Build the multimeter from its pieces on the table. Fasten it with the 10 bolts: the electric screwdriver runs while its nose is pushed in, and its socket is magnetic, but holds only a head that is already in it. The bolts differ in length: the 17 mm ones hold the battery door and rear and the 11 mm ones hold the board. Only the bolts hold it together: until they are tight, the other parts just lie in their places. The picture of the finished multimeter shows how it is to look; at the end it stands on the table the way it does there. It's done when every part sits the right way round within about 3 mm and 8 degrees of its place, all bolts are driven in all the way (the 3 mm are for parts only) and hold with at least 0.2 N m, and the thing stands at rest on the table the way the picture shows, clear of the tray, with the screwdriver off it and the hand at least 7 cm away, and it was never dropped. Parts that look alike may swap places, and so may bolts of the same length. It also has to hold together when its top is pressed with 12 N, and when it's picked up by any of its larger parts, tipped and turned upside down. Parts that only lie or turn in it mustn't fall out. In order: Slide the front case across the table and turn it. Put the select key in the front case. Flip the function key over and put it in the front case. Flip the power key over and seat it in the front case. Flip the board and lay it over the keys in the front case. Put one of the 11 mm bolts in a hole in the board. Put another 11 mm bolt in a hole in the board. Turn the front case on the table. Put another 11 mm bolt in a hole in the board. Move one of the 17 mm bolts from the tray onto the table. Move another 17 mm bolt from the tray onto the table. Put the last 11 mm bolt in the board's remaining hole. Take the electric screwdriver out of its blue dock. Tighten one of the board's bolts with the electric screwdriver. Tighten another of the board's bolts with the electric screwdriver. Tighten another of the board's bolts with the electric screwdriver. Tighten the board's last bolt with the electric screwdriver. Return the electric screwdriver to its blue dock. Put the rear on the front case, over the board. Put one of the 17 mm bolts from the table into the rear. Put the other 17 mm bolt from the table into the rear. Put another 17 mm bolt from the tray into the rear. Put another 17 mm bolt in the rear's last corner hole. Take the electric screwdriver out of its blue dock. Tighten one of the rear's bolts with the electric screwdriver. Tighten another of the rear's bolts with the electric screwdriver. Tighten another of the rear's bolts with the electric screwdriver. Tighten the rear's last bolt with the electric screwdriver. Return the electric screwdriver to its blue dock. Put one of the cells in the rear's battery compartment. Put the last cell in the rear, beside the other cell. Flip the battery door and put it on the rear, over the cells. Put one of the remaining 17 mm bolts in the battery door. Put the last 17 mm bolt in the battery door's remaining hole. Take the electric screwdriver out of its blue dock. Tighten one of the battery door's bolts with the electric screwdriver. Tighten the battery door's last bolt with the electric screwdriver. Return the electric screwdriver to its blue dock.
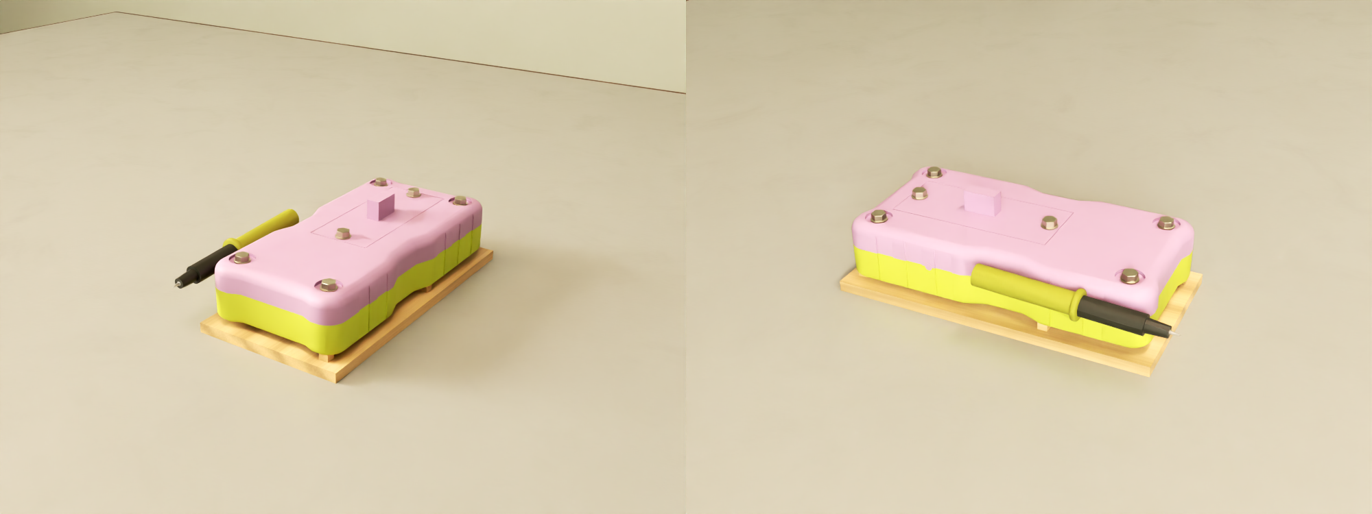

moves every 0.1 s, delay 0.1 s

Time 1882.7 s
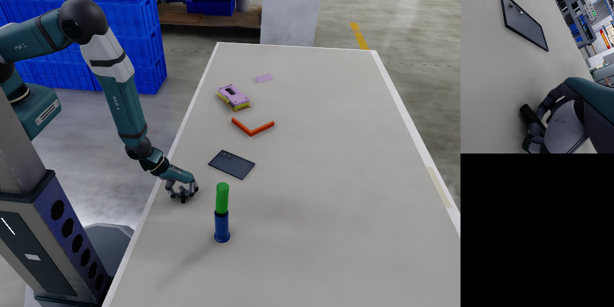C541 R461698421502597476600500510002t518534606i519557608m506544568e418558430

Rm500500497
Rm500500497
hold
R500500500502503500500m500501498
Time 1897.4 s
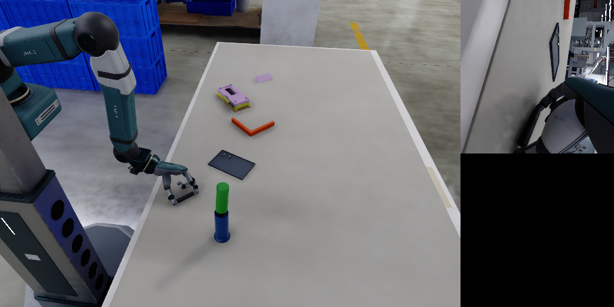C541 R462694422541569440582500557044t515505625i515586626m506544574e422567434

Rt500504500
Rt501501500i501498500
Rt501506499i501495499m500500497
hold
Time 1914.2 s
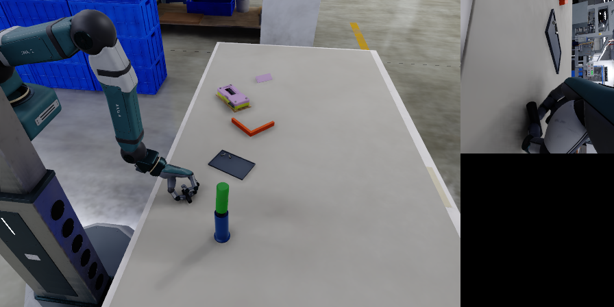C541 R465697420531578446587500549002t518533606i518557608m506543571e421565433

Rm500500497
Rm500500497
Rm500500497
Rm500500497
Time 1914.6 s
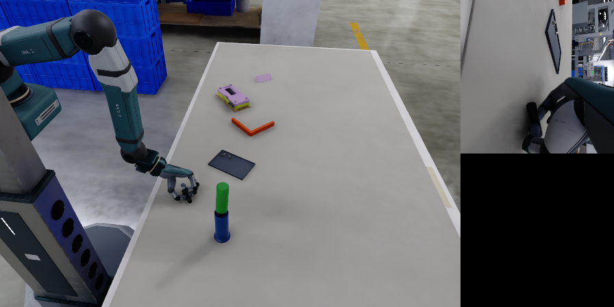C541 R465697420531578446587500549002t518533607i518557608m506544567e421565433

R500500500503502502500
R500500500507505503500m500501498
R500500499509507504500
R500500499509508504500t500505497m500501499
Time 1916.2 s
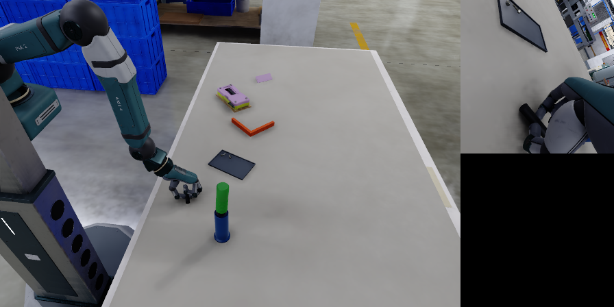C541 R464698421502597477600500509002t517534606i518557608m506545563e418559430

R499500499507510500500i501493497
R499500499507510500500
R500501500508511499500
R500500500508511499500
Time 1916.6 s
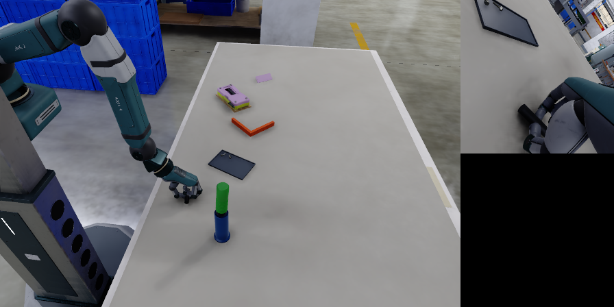C541 R464698421499599487600500494002t517534606i518557608m506545563e418559430

R499500500507510499500
R499499500507509499500
R500493500505507499500
R500484500503504500500
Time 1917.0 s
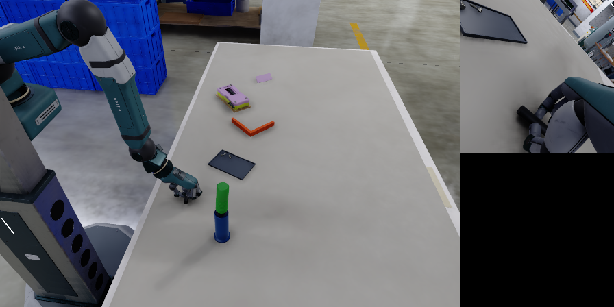C541 R464698421500600498598500479002t517534606i518557608m506545563e418558429

R500475499501502500500t500503499
R500471499
R500480500
R500492500i501494496
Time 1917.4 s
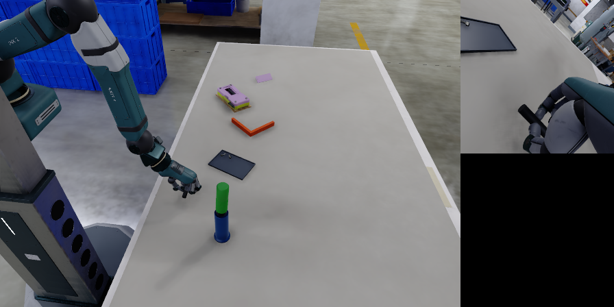C541 R464689421500600501597500475002t517534606i518557608m506545563e414550429

hold
hold
hold
hold
hold
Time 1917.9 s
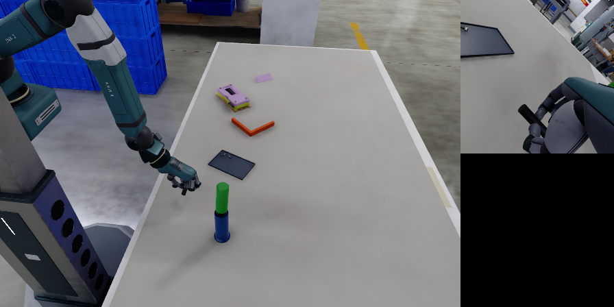C541 R464687421500600501597500476002t517534606i518557608m506545563e413549430

hold
hold
hold
hold
hold
hold
hold
hold
hold
hold
hold
hold
Ri501493496
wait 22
R500494500
R501480501
R503471508500498500500
R507475525499493500500
R511485540498488500500
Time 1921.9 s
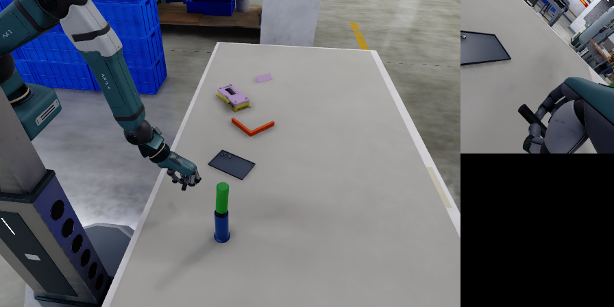C541 R464680422500600501597500477002t517534606i518557608m506545563e410543431

R515493549498486500500
R516498551498486500500
R515500552498486500500i502493495
R515501553498486500500
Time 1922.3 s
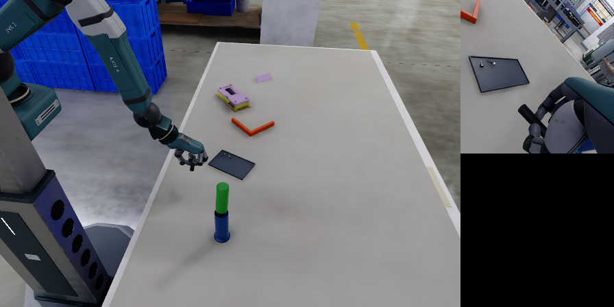C541 R470676440500600498600500495002t517534606i518557608m506545563e410541442

R516501554498486500500
R516500554498486499500
R516499553498487499500
R515499553498487499500
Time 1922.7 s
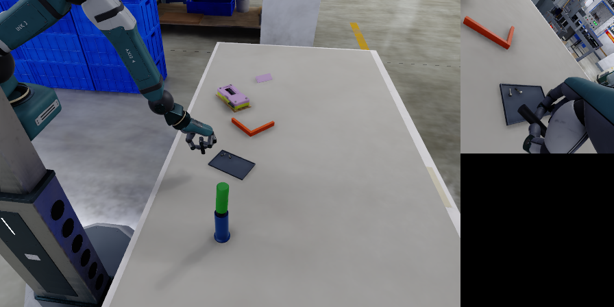C541 R477676461501600494599500515002t517534606i519557608m506545563e412543453

R515499553498487499500t501503499
R515499553498488499500
R515499553499489499500
R514499552499489499500t500504498
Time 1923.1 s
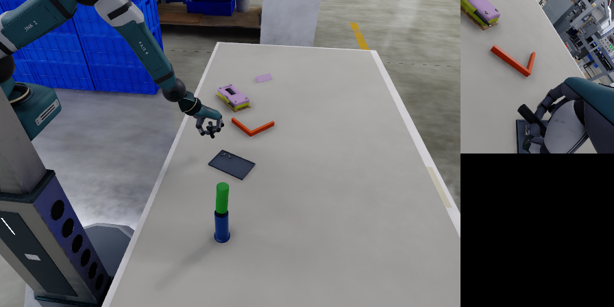C541 R483676482503600492594500533002t518533607i520557608m506545563e413547464

R513500549498489499500i500494496
R510501540499492499500
R505501523500496499500
hold
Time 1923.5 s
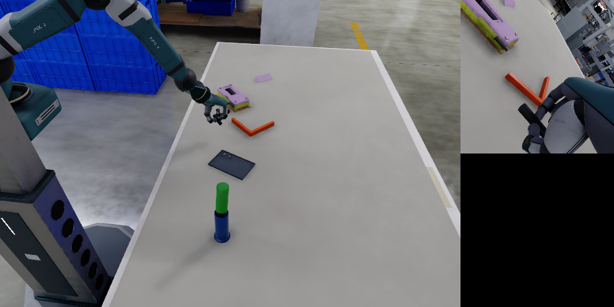C541 R489676501505599490588500547002t518533607i519557608m506545563e413552472

hold
hold
hold
B503500500
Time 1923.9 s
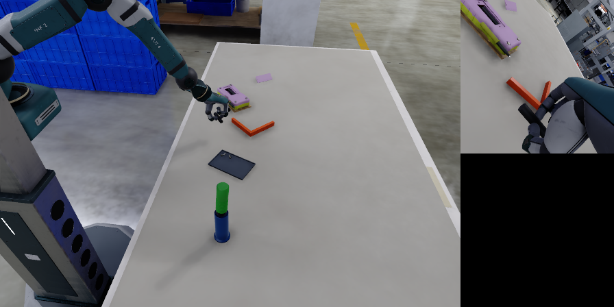C541 R490676503506599490588499547002t518533607i519557608m506545563e413553473

B512500500
B525500499
B537500499
R501501501 B547500499
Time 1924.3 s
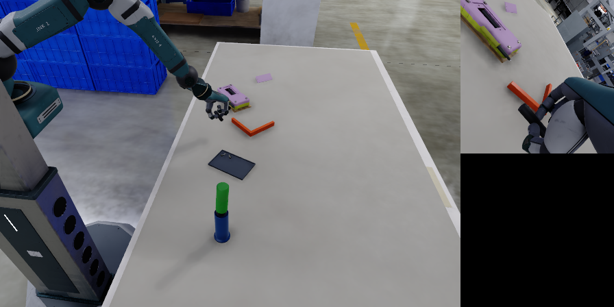C541 R490676507506599491588499547002t518533607i519557608m506545563e414553478

B556500499
B563500499
R500500500 B567500499
B567500498
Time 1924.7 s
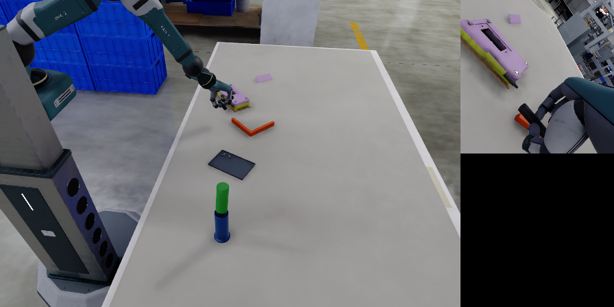C541 R494676529506599490588499547002t518533607i519557608m506545563e417553500

B566500498
B564500498
B558500499
B550500499
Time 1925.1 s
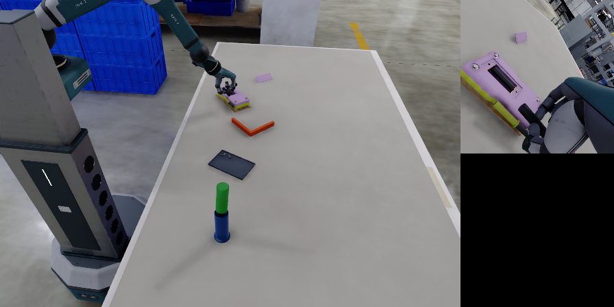C541 R498676552506599490588499547002t518533607i519557608m506545563e422553526

R500499499 B539500499
B528500499
R500500500 B515500500
R499500500t499504498
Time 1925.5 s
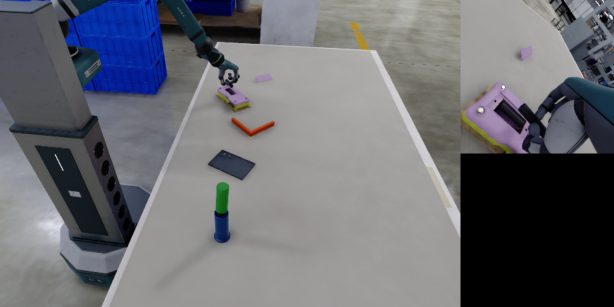C541 R501676572506599490589499546002t518533607i519557608m506545563e424553543

R499499500
hold
hold
hold
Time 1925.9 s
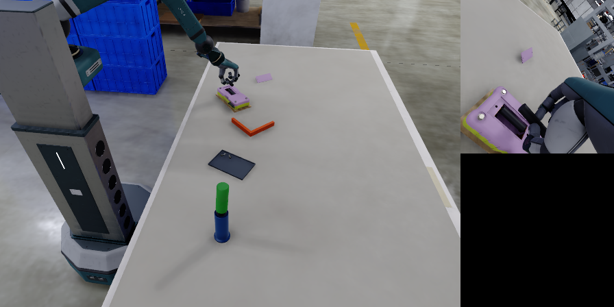C541 R501676573506599490589499546002t518534606i518557608m506545563e425553545

hold
hold
hold
hold
hold
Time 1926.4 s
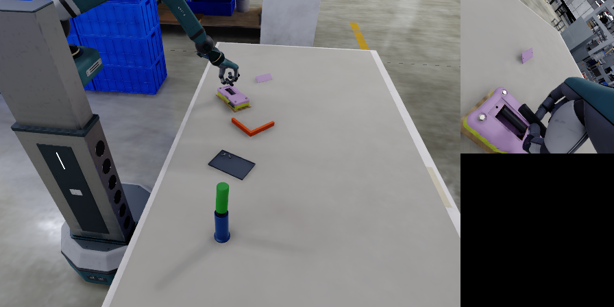C541 R501676573506599490589499546002t518534606i518557608m506545563e424553545

hold
R500506502
R500515504500499500500
R499516504
hold
R500501501
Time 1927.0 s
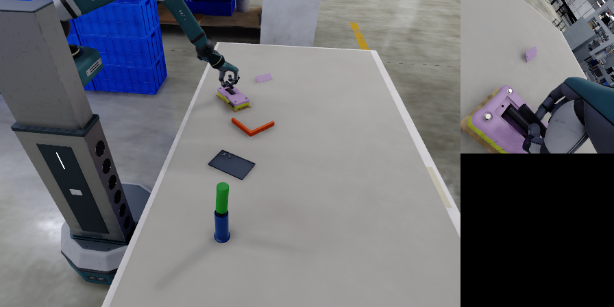C541 R501680574506599490588499547002t518534606i518557608m506545563e426556546

hold
R500500500
hold
hold
hold
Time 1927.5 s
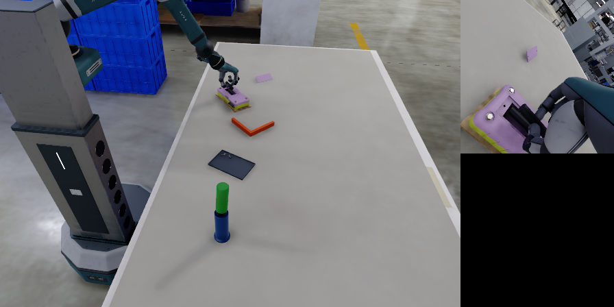C541 R501681575506599490588499547002t518534606i518557608m506545563e426557546

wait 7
Ri501494497
hold
hold
hold
R500501500
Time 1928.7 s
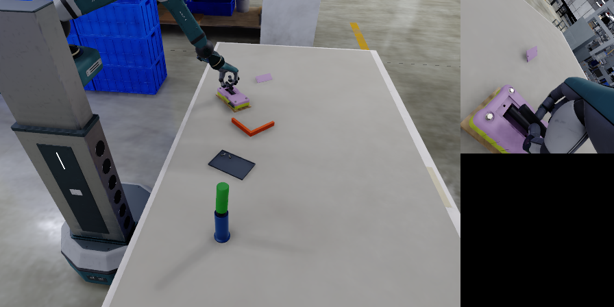C541 R501681575506599490588499547002t518534606i518557608m506545563e426557546

R500505500
R500510501501501500500
R499513501
R499513501501501500500
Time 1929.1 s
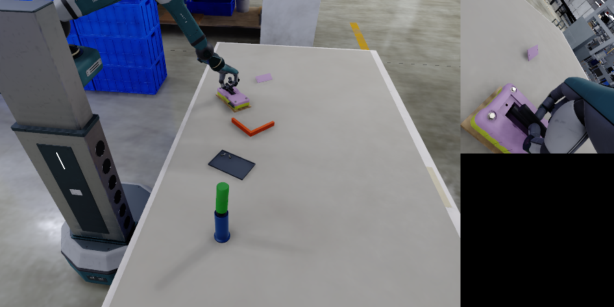C541 R501684575506599491589499546002t518534606i518557608m506545563e427558546

R500508500
R500503500
hold
hold
hold
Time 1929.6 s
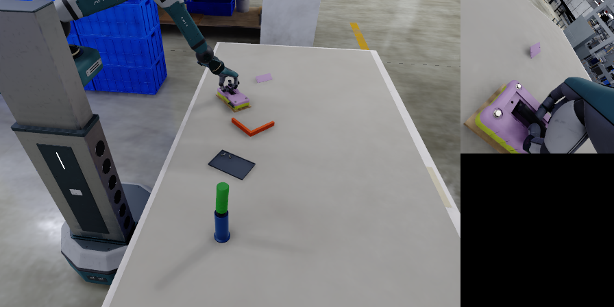C541 R501687575506599491589499546002t518534606i518557608m506545563e427561546

R500500500
R500501500
R500502500
R500503500
hold
R500501500
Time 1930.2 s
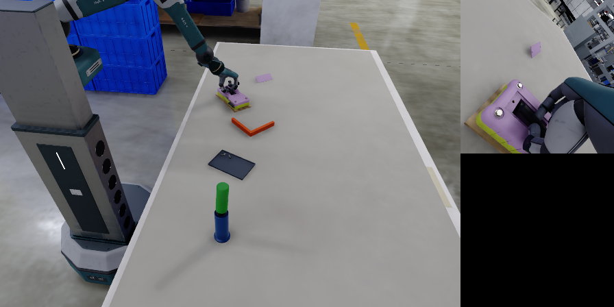C541 R501687575506599491589499546002t518534606i518557608m506545563e428562547

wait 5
Rt500503498i501495497
Rt500501499i500498499
Rt500499500i500501500
Rt500496502i500503500
Rt500496501
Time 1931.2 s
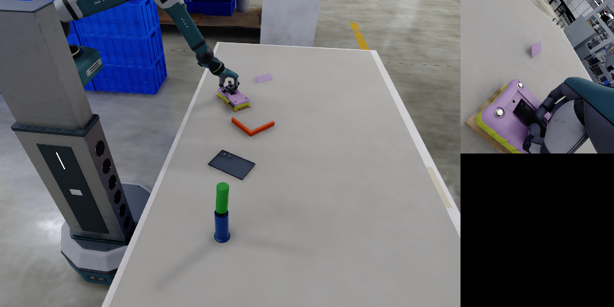C541 R501688575506599491589499546003t518534606i518557608m506545563e428562547

Rt500498500
R500498499t500499499
R502487496t500501499i499502500m500499502
R504476492499500499500t500502500m500499506
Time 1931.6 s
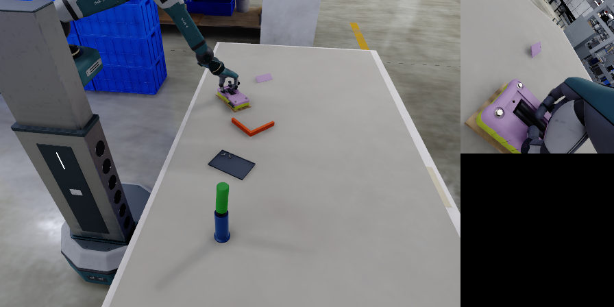C541 R501687575506599491589499546007t518530607i518560608m506545563e428562546

R507470487499501499500t500502500
R508472485498501500500m500500506
R506482489m500500506
hold
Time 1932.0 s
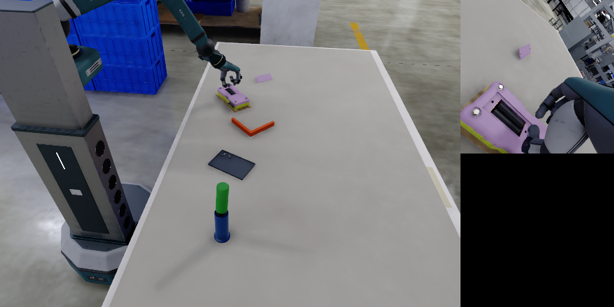C541 R504677570507599490589498545006t518532607i518562608m506544569e426554543

hold
R500500500m500500501
Rm500500501
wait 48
Rt500501499i500498501
Rt500504495i499495508
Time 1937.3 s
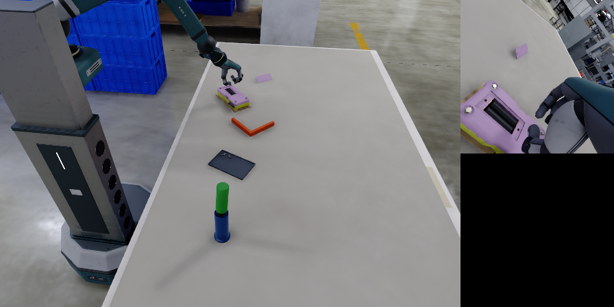C541 R504675569507599489589499545006t518532607i518562608m506543574e425553542

Rt501509486i499491514
Rt502510480i499492514
Rt503508481i500490506
Rt502503488i501493501
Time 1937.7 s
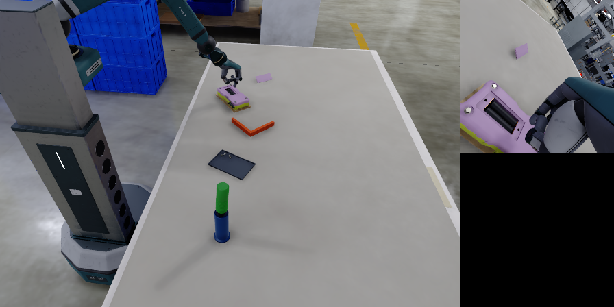C541 R504675569507599489589499545000t519542590i516555625m506543574e425553542

Rt501501494i501495499
Ri501496499
hold
R500500500501500499500
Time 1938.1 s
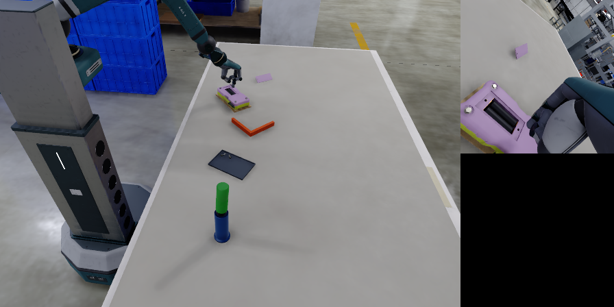C541 R504675569507599489589499545000t521544581i518548624m506543574e425553542

R499502502502501496500
R498505504505502494500
R498507505506503492500i500501500
R498507505507503492500
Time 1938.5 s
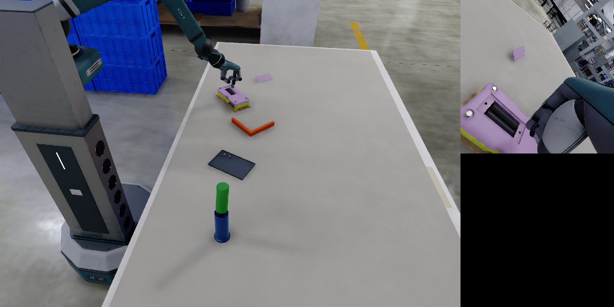C541 R504676570513599493590492543000t521544581i518546624m506543574e425553543

R498506505507503492500i499501501
R498506505507503492500
R498507505507502491500
R497508505507502491500
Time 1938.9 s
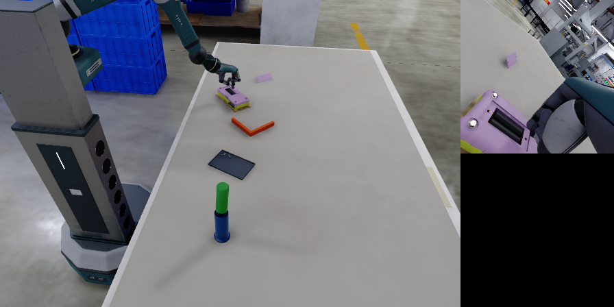C541 R504679573524597502590477537000t521544581i517548624m506543574e426556544

R498507505507502492500
R498507505507502492500
R498507505507502493500
R498507504506502494500
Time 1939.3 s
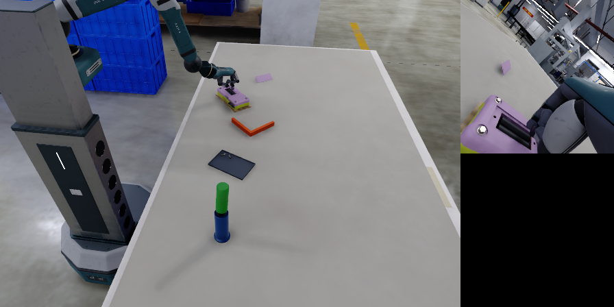C541 R503681575535593510587463532000t521544581i517548624m506543574e428561545

R499503502504501496500
R500501501
hold
R500500500
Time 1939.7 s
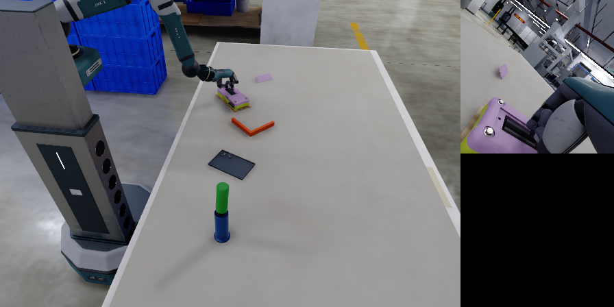C541 R503683576540591514586458529000t521544581i517548624m506543574e429565546

hold
R500502500
R500505500
R499507500
R499506499
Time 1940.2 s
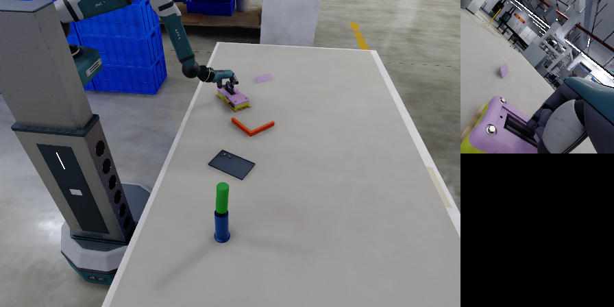C541 R503684576540591514586458529000t521544581i517548624m506543574e429565546

R500503500
R500501501i500499500
R499501502i500498500
R499501503i500499500
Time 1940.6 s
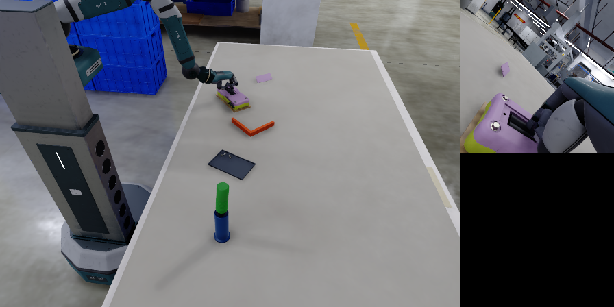C541 R503685576540591514586458529000t521544581i517548624m506543574e429567547

R499501503500499500500
R499501503
R499501502
R499501502
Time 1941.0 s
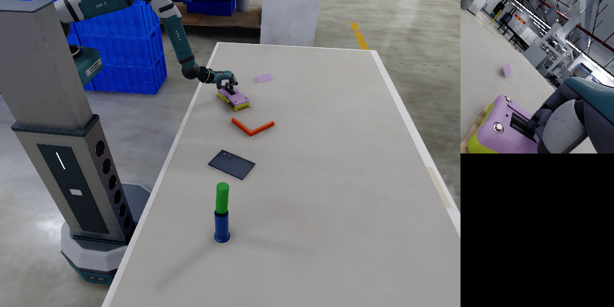C541 R503685577540591515586458530000t521544581i517548624m506543574e429567547

R499501503
R498501503
R498501503500499500500
hold
